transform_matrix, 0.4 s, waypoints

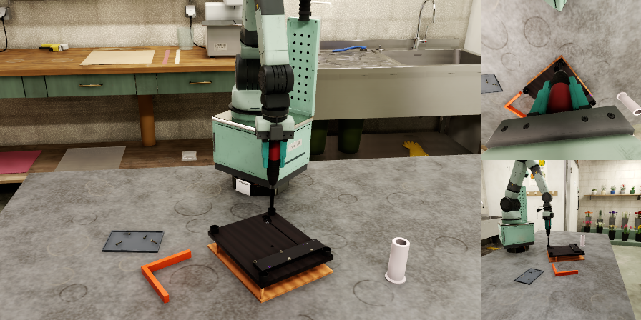R 211 198 210, 1 1 -100, -67 74 0, 34. Camera 1141 840 712, -71 -58 -40, -63 78 0
matrix: -0.739 -0.674 0.009 0.211 -0.674 0.739 0.005 0.198 -0.010 -0.002 -1.000 0.210; gripper: 0.034

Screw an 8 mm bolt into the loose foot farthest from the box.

matrix: -0.738 -0.674 0.010 0.209 -0.674 0.738 0.001 0.201 -0.009 -0.006 -1.000 0.209; gripper: 0.000
